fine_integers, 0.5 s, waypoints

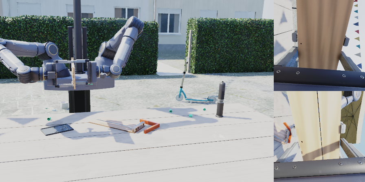R 509 -59 300, -1 100 0, 0 0 100, 109. L 472 -47 300, 2 -100 0, 1 0 100, 103. Base. Camera 1903 -68 538, -94 24 -23, 24 97 2
50942,-5856,29955,62,-22156,-22196,10907,47161,-4712,29980,15710,177,82,10281,0,0,0

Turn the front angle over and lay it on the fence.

50909,-6993,29970,67,-22163,-22191,11000,47171,-4726,30075,15683,149,107,9000,2,-14,-1
